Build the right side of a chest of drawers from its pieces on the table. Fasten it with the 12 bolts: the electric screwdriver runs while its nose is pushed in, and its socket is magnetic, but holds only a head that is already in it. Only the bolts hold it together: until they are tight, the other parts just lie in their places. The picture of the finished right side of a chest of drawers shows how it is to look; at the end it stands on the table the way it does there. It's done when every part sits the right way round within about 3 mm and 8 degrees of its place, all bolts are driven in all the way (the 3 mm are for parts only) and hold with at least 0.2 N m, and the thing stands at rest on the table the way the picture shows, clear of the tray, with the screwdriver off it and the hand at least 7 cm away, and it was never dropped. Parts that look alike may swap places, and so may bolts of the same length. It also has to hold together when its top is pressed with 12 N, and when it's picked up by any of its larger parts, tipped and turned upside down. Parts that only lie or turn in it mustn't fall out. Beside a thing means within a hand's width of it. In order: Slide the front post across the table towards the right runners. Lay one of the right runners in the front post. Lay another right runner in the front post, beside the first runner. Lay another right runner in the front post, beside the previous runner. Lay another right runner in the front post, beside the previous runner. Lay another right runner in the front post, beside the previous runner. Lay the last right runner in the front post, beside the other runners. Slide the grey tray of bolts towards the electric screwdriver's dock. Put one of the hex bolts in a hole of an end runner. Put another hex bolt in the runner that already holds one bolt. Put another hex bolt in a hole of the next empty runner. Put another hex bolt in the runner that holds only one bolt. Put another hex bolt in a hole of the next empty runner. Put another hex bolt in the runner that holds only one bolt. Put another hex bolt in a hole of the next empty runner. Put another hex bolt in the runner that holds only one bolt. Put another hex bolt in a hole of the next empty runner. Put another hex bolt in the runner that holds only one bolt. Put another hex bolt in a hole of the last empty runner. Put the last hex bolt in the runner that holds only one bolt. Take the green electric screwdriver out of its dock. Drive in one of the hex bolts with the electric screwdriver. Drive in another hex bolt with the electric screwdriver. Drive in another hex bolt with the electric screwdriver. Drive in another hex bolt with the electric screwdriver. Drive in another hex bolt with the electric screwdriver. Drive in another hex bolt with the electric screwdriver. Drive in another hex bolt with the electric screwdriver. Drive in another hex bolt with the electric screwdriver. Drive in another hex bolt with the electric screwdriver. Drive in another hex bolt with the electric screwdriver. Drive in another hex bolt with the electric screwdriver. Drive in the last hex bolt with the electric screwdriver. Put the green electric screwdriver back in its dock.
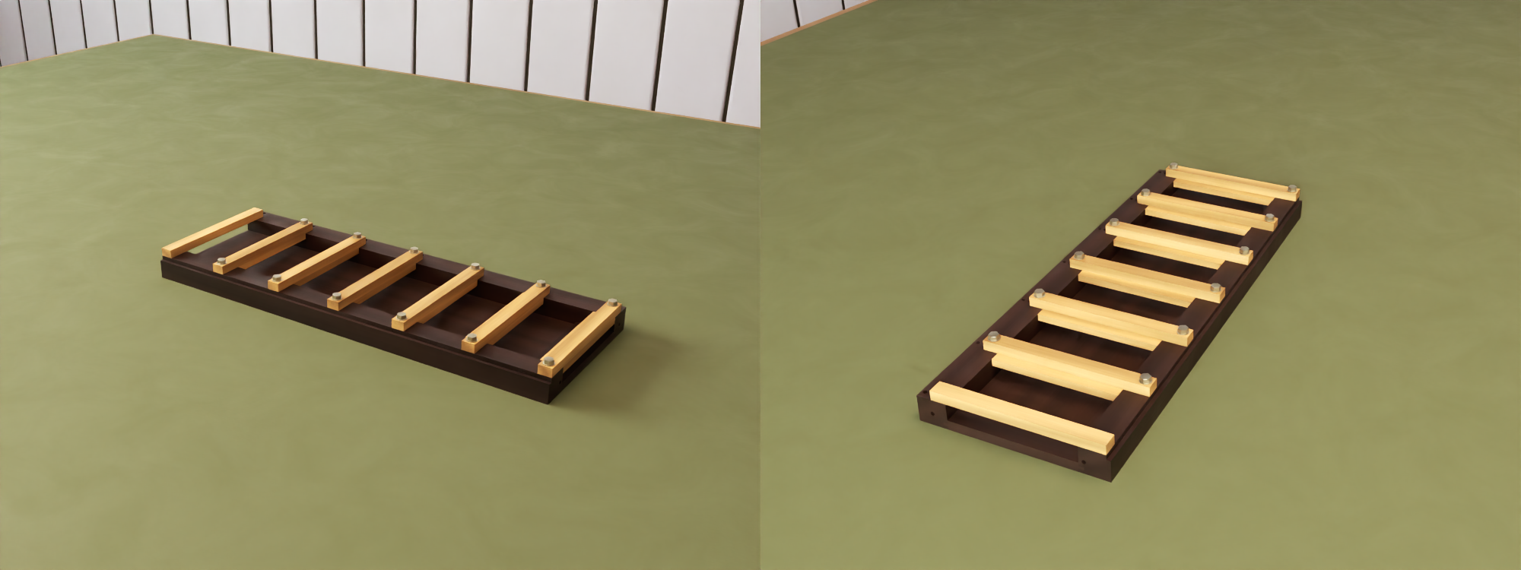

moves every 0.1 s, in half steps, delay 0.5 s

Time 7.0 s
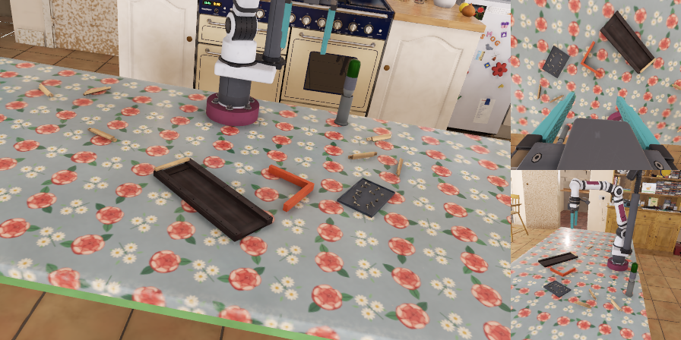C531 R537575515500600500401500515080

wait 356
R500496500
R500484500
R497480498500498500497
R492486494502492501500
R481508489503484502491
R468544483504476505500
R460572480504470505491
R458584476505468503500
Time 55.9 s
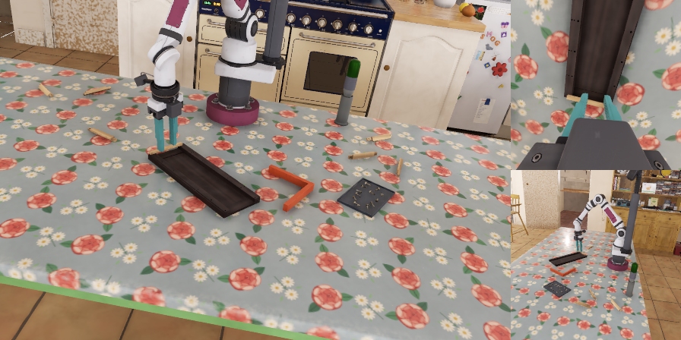C531 R457650523504599514436513425030

R418498546504492493500
R419502551503490495500
R423506549503490495500
R434512544503492495500
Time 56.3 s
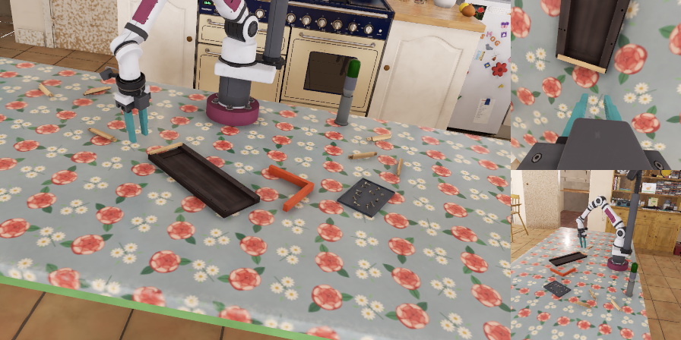C531 R438650532508598520442520421030

R453516533
R476518518502498501500
R491514506
hold
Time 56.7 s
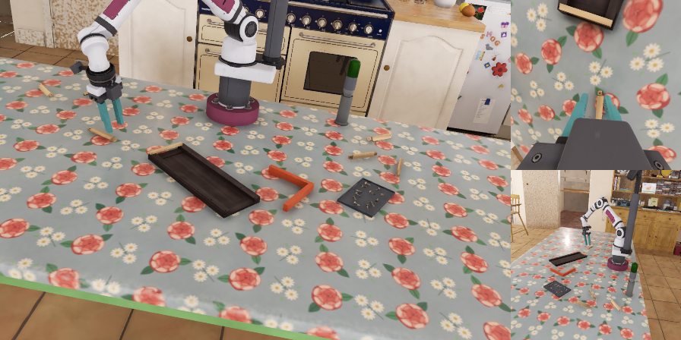C531 R420650542512597523449526418030

hold
hold
hold
hold
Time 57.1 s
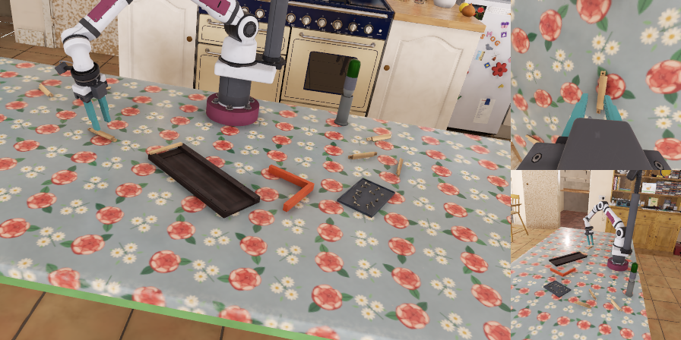C531 R414653547513596524451527417030

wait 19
R499506497
R498514492
R500518493
R502522497498500499500
R503518502
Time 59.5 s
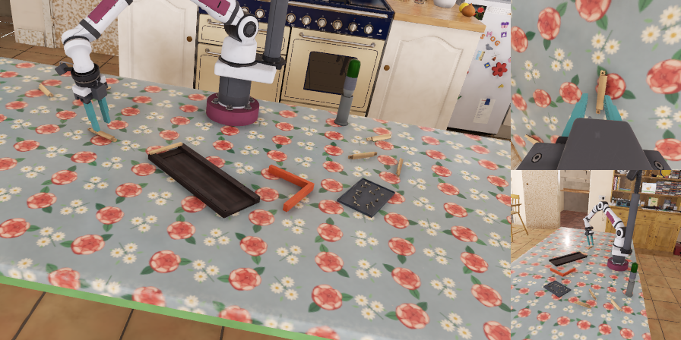C531 R414653547512596524451527417030

R503512507
R504504508
R506498509
R505494511
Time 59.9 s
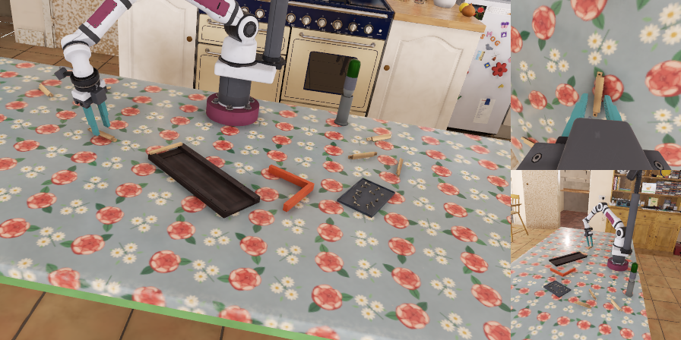C531 R414657546513596524451527417030

R505492511
R506492509
R506492509
R506492509
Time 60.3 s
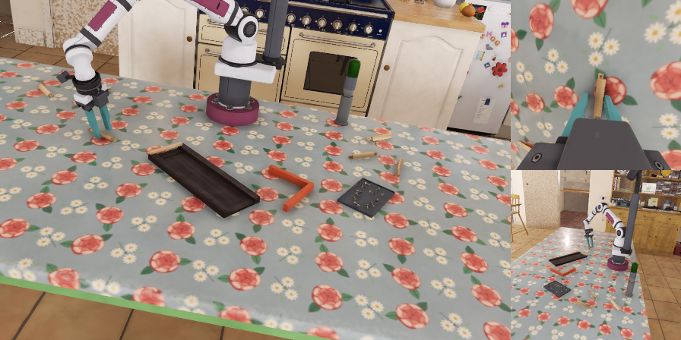C531 R415658547513596523451527417030

R505494511
R507494512
R507494512
R508494510
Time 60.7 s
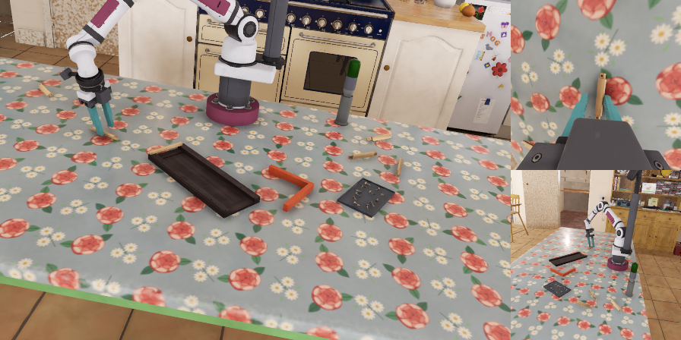C531 R416656549513596523451527417030

R508496510
R504494508
R502492504
R496494495
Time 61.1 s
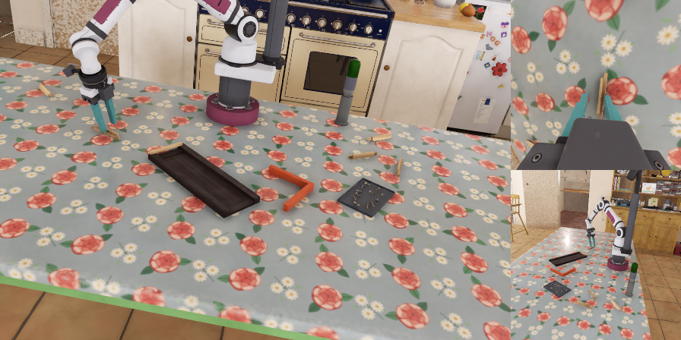C531 R417655552513596523451526417030

R491498484
R493500486
hold
hold
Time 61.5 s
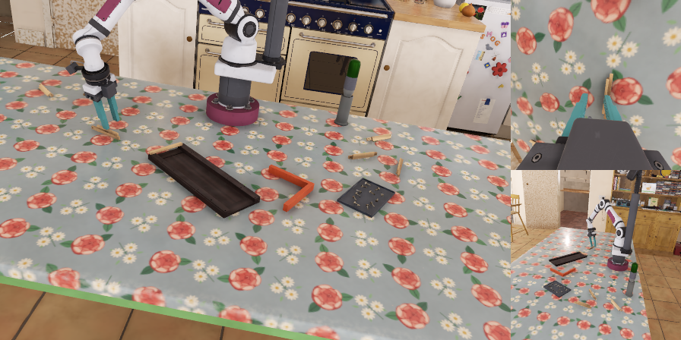C531 R418654553513596523451527417030

hold
hold
hold
hold
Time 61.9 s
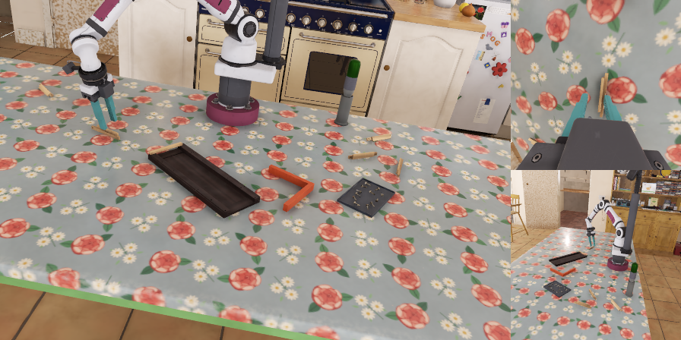C531 R417653551513596524451527417030

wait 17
R498502499
R497502498491500506500
R496504495483500510500
R496512495484500509500
R498520496488500507500
R500520500
R502514504
R504506508
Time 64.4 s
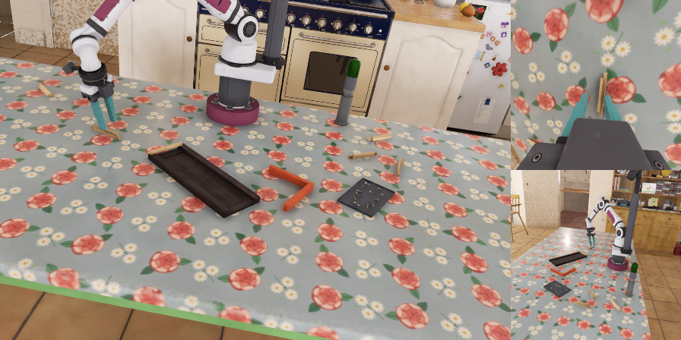C531 R417654551510598519450522416030

R507500512
R507496512
R507494512
R507494512
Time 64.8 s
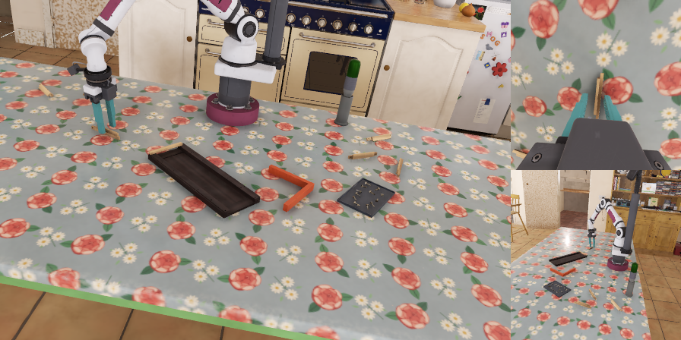C531 R416658550506599512450514415030

R507494512
R508494510
R508496510500500500500
R502494504496500502500
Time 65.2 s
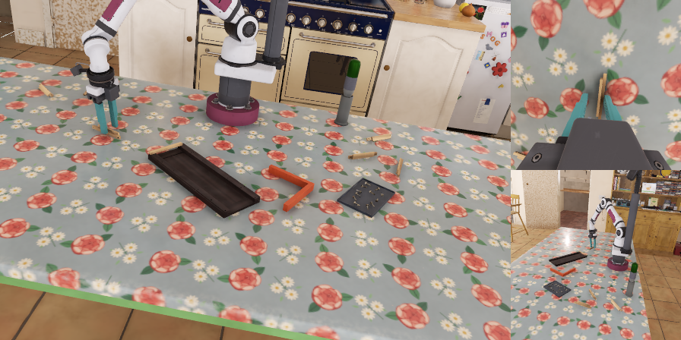C531 R418658553506599512450514415030

R498490496492500504500
R494494491487500508500
R491496484482500512500
R493498488487500508500
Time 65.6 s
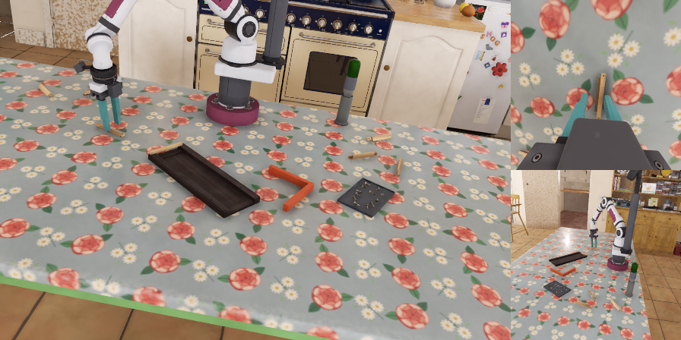C531 R419656555506599512450513415030

hold
hold
hold
hold
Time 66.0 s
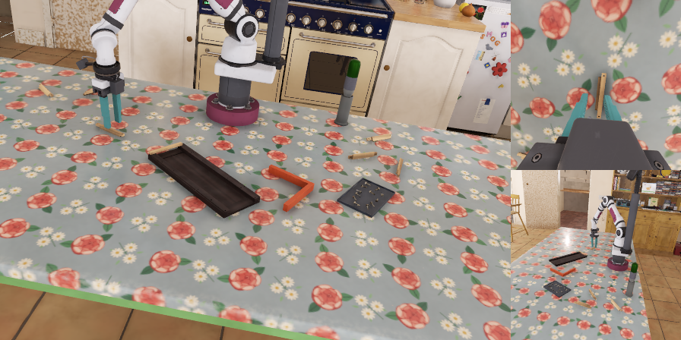C531 R418655554501600504449504414030

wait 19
R500500500500500500496
R500506500
R500514500
R499518502
R499520502
R500518500
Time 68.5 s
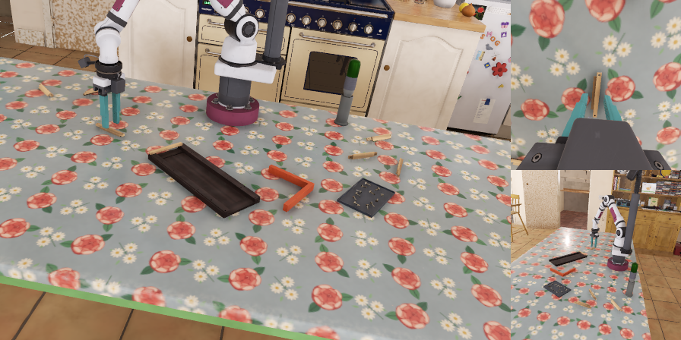C531 R418655553499600500449500414030

R500510500
R500504500500500500503
R500502500500500500496
hold
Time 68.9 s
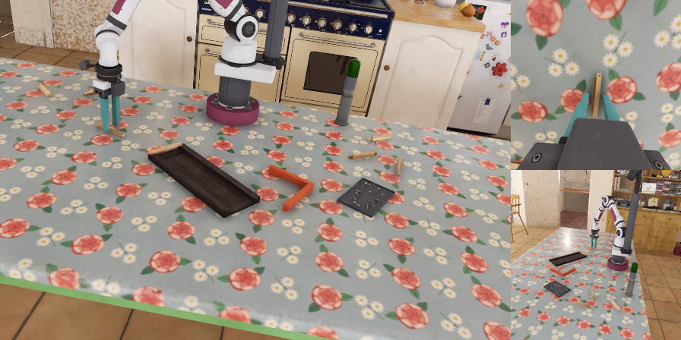C531 R418658553499600500449500414026

hold
R500500500500500500496
hold
R500500500500500500496
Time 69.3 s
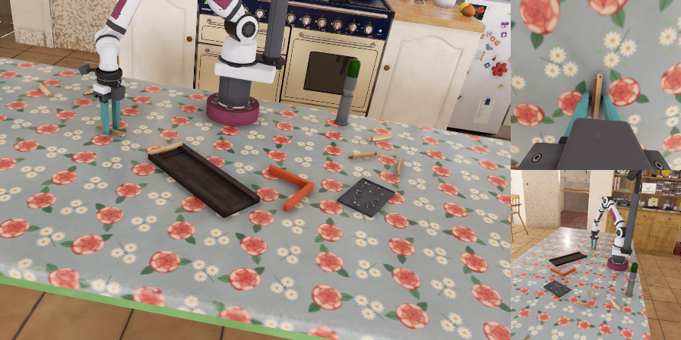C531 R418660553499600501449500414026

hold
R500500500500500500496
hold
R500500500500500500496
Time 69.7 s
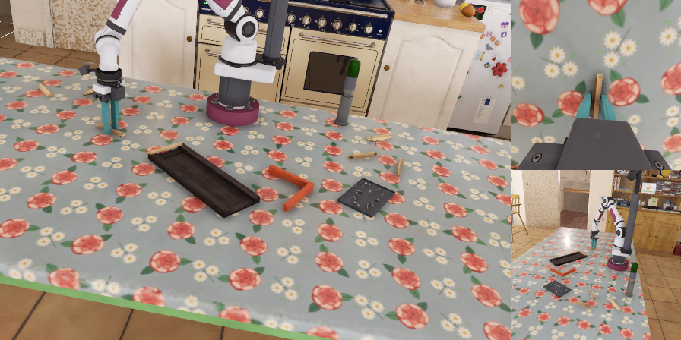C531 R418660553499600500449500414018

hold
R500500500500500500505
hold
hold
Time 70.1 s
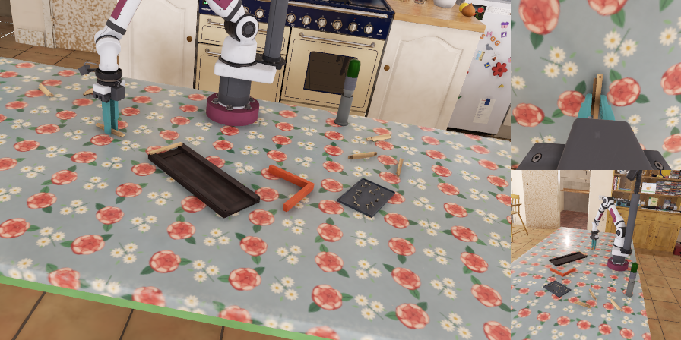C531 R418660553499600500449500414014

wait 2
R500498500
R500488500
R504478498500498500500
R511468491500490500500
R523464480499482497500
R545472463501466496500
R566484448501450496500
R578492442501442496500
R583492438500442493500
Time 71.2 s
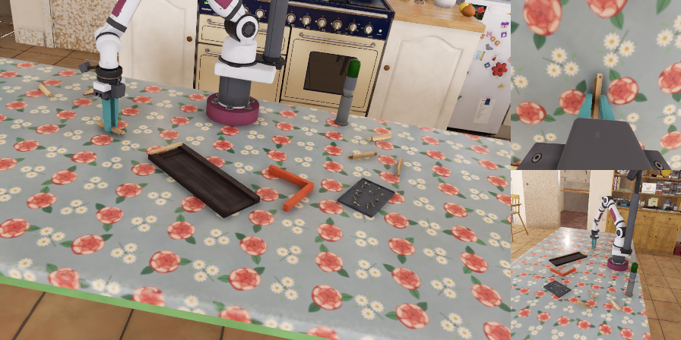C531 R418656553499600500451500413014

R585494439500440493500
R587496443499438494500
R588496446497438493500
R587498450497438493500
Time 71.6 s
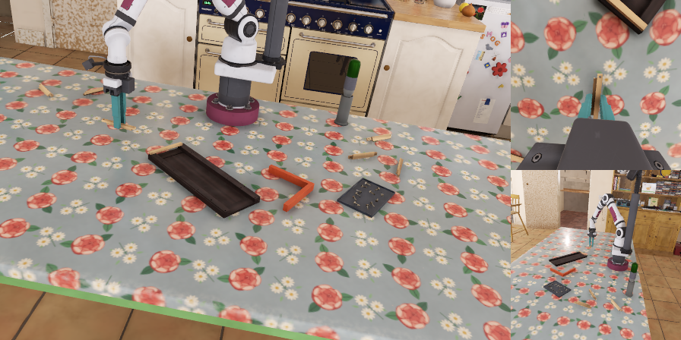C531 R430651544500600501479501402014

R585500456496440495500
R579504462498446496500
R557514473498464496500
R532522485498480496500
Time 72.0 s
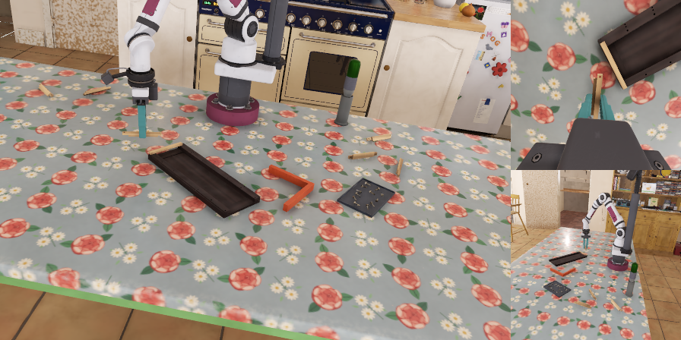C531 R449650531502600503525503403014

R513522492499490497500
R502516497
R500508500
hold
